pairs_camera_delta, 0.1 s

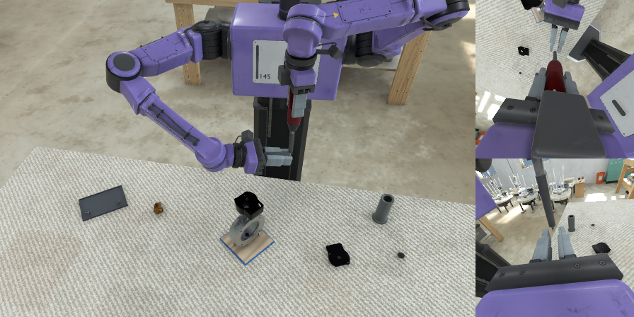R 135 -4 1060, 97 3 22, 14 71 -69, 18. L 142 -128 933, 3 69 72, -16 -71 68, 35. Camera 1008, -3 -70 -72

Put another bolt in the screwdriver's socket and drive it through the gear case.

R: position x=-2 y=+0 z=+0 | L: position x=+0 y=-1 z=-1 rotation rx=+0.0 ry=+0.0 rz=+0.0 grip=-35
